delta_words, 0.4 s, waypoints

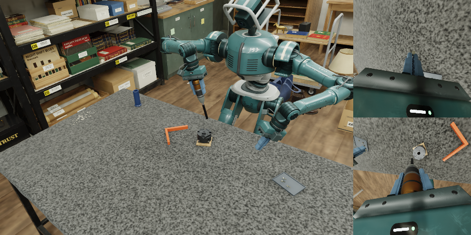R 66 611 1160, 23 97 -12, -86 25 44, 38. L 309 784 930, -49 87 2, 84 47 25, 3. Base. Camera 1671, -4 54 84, 100 7 0

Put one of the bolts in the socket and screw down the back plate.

R up 1 close 38 L left 61 up 10 away 78 tipaway 21 ccw 15 tipleft 6 close 3
